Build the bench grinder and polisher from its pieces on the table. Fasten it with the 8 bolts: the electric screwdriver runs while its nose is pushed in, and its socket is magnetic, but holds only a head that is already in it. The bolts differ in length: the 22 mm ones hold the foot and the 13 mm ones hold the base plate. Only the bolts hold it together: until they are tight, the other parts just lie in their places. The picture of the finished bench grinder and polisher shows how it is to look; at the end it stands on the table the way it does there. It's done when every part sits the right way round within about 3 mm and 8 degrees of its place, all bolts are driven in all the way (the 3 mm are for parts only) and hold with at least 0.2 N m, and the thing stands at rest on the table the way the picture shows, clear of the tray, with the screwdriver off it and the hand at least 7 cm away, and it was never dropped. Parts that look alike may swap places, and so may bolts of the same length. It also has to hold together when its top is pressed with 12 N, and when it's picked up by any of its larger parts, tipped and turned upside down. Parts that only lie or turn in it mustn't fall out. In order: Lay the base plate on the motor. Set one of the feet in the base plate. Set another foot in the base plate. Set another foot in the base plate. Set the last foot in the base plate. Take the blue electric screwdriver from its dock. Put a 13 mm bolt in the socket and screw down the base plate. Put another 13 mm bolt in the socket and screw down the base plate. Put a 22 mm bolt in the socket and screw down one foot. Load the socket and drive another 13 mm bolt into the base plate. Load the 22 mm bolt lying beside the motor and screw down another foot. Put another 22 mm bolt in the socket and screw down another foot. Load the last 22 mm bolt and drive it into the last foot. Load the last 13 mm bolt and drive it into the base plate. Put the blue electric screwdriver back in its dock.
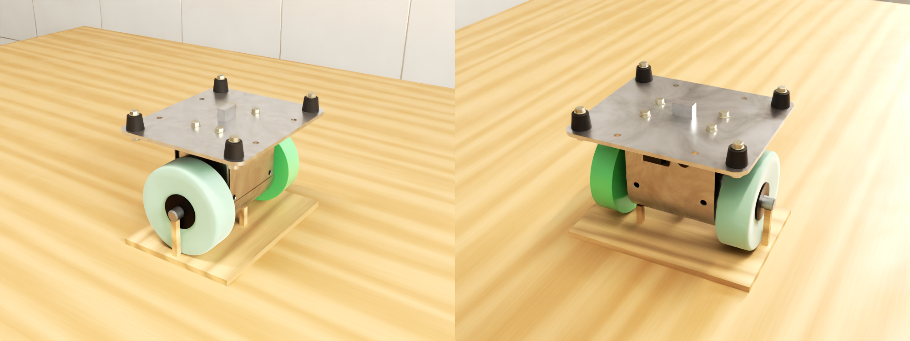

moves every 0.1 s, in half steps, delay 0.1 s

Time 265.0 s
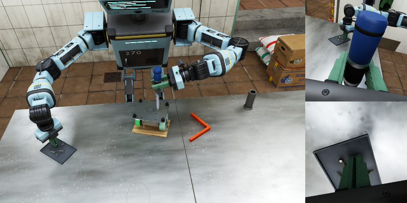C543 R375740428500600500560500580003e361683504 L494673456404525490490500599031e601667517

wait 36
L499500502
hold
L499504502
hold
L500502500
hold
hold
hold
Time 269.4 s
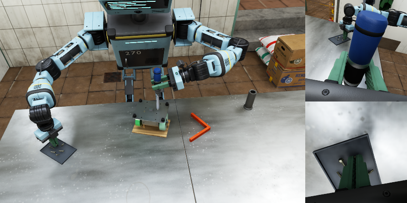C543 R375740428500600500560500580003e361683504 L494674456404525490490500599031e601667517

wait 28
R502494501498500499500 L499500502
R505478503497500496500 L499504502
R515460505495498491500 L500506500
R531448510488498483500 L500506500
R547448518481496475500 L500510500
R559454526479496470500e454494549 L500512500
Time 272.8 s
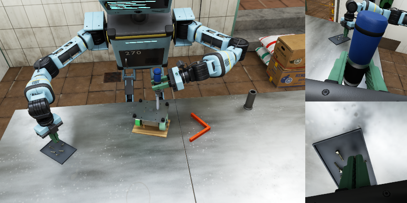C543 R380731430509599493559500581003e355681509 L494674456404525490490500599031e601668517

R568458530480496468500 L498512499
R573464533481496466500
R577470535481494466500
R577476535479494465500 L499510502
R578478536479496465500
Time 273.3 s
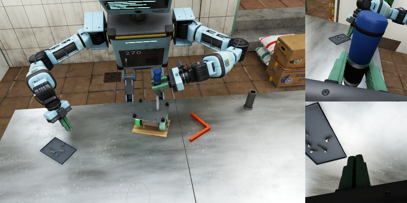C543 R397722438534591478556499583003e346681520 L494675456404525490490500599031e601668517

R577478537481496466500
R577476537481494466500e478496541
R576476536481494466500
R576476536481496466500 L498510499
R577476535481496466500
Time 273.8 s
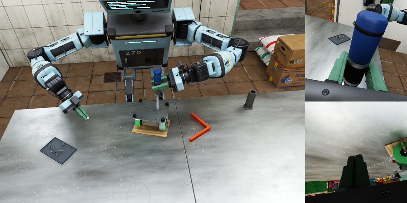C543 R419715449563569464551499586003e340681532 L494675456404524490490501599031e601668517

R576474532481496466500 L500510500
R576474532481496466500
R576474530481496466500
R578472527483494467500 L500510500
R577472519483494467500e514532485
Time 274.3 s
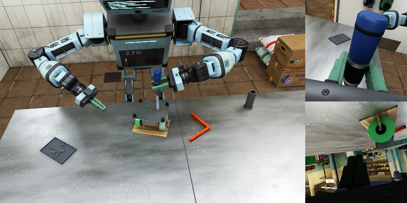C543 R438708457580542457548498588003e339684535 L494675456404524490490501599031e601668517

R574474511484496468500
R567476503487496472500 L498510499
R551482496491498482500
R533490491495500491500 L500510500
hold
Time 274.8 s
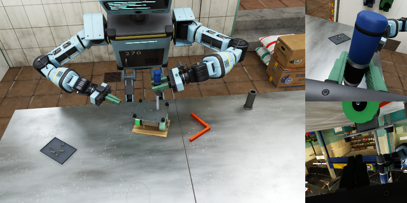C543 R456702459589515456544498590003e345694529 L494676456404525490490500599031e601669517

L500510500
R498500499
hold
L500510500
hold
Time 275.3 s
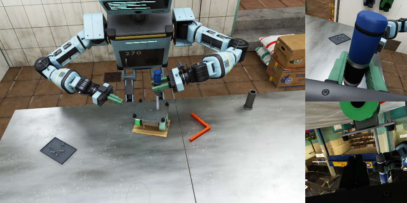C543 R458701459589514456545498590003e346695528 L494676456404524490490501599031e601669517

hold
hold
L500510500
hold
L500510500
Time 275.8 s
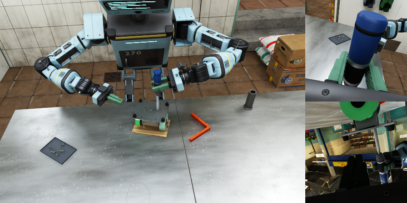C543 R458701459589514456544498590003e346695528 L494676456404524490490500599031e601669517

hold
L500510500
hold
hold
hold
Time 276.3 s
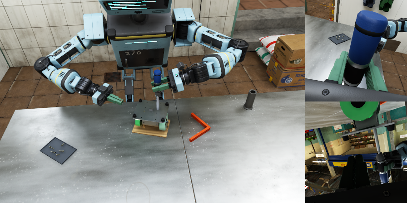C543 R458701459589514456545498590003e346695528 L494676456404524490490501599031e601669517

hold
hold
hold
hold
hold
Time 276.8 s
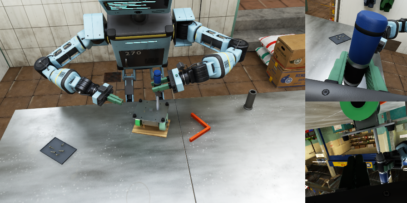C543 R457701459589514456544498590003e346695528 L494676456404524489489500599031e601669517

hold
hold
hold
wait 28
L500504500
L500488500
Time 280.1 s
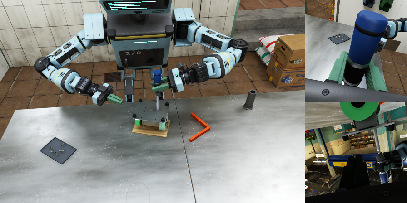C543 R458701459589514456544498590003e346695528 L494676456404524490490501599031e601669517

L500470500
L500450500
L497438501
L493436501
L482444500
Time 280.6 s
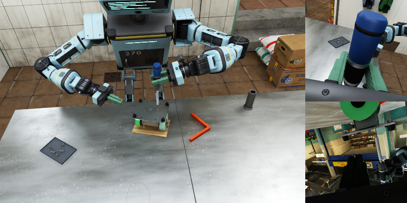C543 R458701459589514456544498590003e346695528 L493666456404525490490500599031e601664516

L457460502
L431478505
L412492507
L405500508
L403502507e440470462
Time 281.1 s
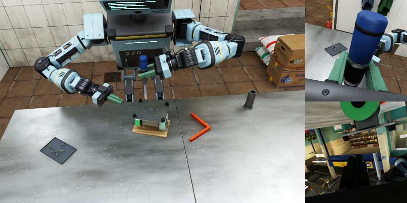C543 R457701459589514456545498590003e346695528 L474659457404525491490500600031e590657507

L406500506
L411500506
L424504506
L445500504
L466498501
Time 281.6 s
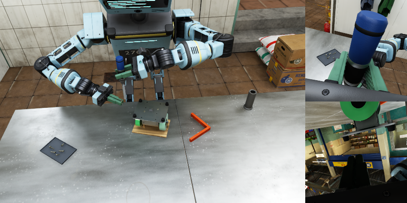C543 R457701459589514456545498590003e346695528 L453659459404525490490500600031e575651499

L484500501
hold
hold
hold
hold
L500498500
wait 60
L500502500
L500506500
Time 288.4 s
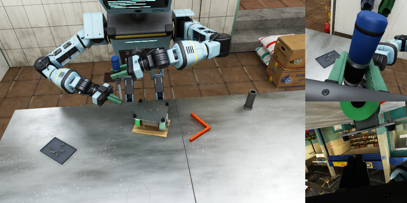C543 R458701459589514456544498590003e346695528 L451659459404525490490500599031e573650498

L500510500
L500508500
L500508500
L500508500
L500510500
